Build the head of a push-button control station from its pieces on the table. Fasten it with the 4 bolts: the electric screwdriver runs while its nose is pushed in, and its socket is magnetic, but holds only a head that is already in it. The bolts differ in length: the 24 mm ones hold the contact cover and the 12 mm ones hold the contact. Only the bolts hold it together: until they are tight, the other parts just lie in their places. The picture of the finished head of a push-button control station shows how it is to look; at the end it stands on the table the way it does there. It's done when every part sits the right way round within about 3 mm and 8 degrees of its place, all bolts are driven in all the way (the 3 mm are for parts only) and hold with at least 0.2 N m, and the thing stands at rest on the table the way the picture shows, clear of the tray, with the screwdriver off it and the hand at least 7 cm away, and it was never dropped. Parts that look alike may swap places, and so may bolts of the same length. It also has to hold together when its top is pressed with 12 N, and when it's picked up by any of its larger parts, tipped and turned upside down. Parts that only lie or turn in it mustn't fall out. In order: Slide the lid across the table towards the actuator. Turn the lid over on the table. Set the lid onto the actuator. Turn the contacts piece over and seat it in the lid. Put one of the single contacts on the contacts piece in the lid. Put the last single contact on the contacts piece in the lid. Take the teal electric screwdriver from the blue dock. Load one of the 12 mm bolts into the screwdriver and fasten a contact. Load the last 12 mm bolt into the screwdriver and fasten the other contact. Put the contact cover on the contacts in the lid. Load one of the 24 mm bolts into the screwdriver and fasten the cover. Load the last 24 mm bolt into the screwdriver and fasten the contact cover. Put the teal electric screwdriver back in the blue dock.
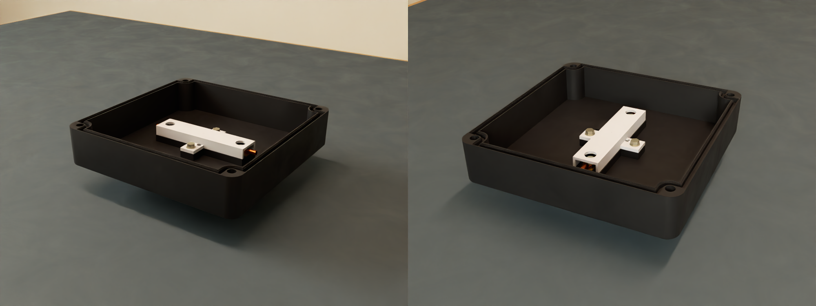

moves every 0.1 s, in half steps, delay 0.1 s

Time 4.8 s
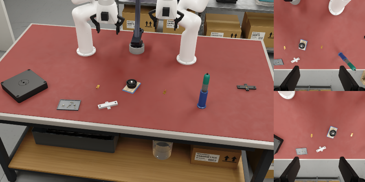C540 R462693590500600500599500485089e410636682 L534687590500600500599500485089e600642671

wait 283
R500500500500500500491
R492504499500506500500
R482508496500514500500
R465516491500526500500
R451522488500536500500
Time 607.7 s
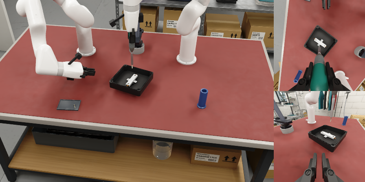C540 R438750583591532527529500404012e371660646 L493700583499600499479500598030e587639634

L514566499500482500500
L508552499500488500500
L506540497
L502522498
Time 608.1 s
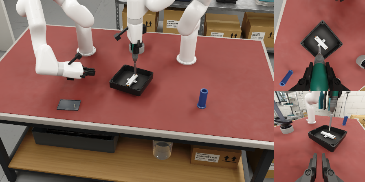C540 R438750583591532527528500404012e371660646 L496715583500600500464500593030e589640635

L502512500
hold
hold
hold
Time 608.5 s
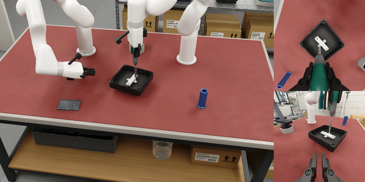C540 R438750583591532527529500404012e371660646 L497719583499600500463500593030e589640634

hold
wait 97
L500500500498500500500
L498500498
L498502498
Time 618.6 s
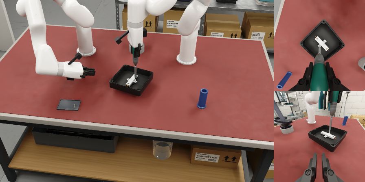C540 R438750583591532527529500404012e371660646 L497719583499600499464501593030e589640634

L498502498
L500502500
L500502502
L500502502
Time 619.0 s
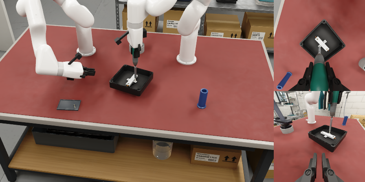C540 R438750583591532527529500404012e371660646 L496719582499600499463501593030e588640634

L500502500
hold
L500502500
hold
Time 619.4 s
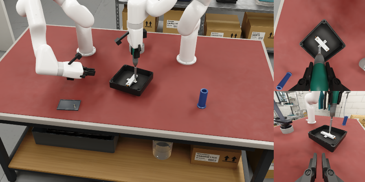C540 R438750583591532527529500404012e371660646 L496720583499600499463501593030e589640634

hold
hold
hold
hold
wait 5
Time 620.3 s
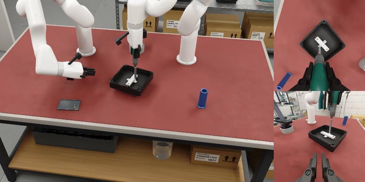C540 R438750583591532527529500404012e371660646 L496720583499600499463501593030e589640634

hold
hold
hold
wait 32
L498500500
